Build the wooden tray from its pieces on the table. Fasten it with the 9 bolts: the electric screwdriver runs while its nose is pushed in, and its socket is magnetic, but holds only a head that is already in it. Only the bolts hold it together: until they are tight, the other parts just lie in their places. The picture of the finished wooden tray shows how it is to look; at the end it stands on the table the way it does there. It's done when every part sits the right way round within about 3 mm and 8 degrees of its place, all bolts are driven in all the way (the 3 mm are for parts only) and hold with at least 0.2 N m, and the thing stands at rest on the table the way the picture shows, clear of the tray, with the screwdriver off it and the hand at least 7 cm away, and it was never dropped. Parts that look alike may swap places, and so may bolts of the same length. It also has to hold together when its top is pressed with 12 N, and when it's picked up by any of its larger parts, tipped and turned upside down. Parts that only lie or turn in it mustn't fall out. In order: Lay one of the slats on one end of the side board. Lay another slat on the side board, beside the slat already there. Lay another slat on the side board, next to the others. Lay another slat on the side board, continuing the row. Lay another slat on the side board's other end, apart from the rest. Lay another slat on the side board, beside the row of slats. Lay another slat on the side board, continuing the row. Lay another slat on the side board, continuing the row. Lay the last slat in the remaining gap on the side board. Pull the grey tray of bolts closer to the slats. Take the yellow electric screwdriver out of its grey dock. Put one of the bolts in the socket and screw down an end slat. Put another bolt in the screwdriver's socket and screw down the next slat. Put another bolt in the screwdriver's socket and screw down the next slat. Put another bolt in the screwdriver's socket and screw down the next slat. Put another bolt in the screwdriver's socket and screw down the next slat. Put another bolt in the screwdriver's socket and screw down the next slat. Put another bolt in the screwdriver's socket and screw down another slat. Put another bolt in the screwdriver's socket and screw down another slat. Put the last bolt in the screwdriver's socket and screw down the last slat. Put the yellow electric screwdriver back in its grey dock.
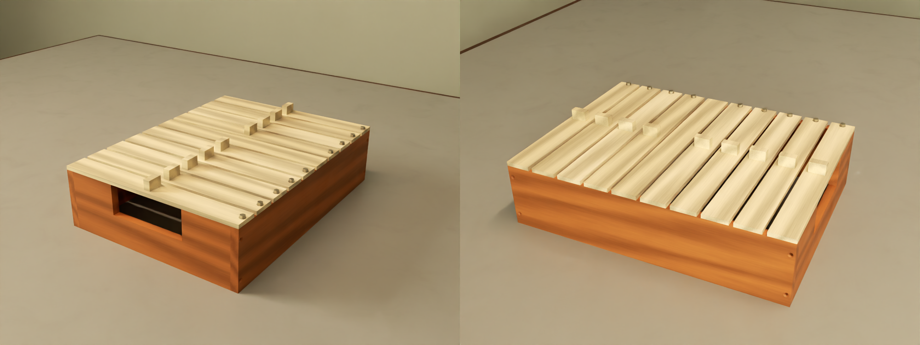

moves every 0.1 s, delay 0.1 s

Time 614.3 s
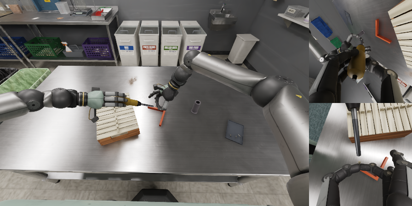C549 R504630359449585485471500596000t500491629i523578645m500505631r477578645e589561314 L462605346585541532448571547030t500519643i523487644m500471646r477486645e359549262

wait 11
Lt500473487
hold
Li500507497
hold
hold
L503498499
L506498500
L508498500
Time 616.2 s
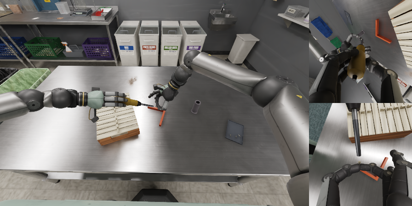C549 R504630359449585485471500596000t500491629i523578645m500505631r477578645e589561314 L462605346585541532448571547030t500519644i523487644m500471646r477486645e360549263

L508499500
R501498499 L506500500
L505501500
L505501501
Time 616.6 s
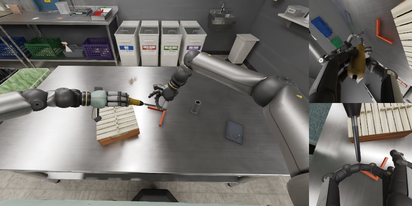C549 R504630359449585485471500596000t500491629i523578645m500505631r477578645e589560314 L465605347585541532448571547030t500519644i523487644m500471646r477486645e360549265

L506501500
L507502500
L507502500
L507502500r500507497
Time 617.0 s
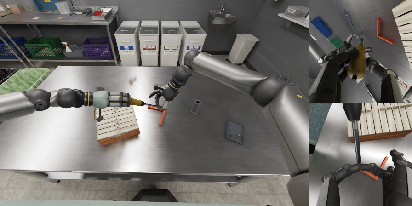C549 R504631359449585485471500596000t500491629i523578645m500505631r477578645e589561314 L467607348585541532448571547030t500519643i523487644m500471646r477486645e361549266

L507502500
hold
Lr500506498
hold
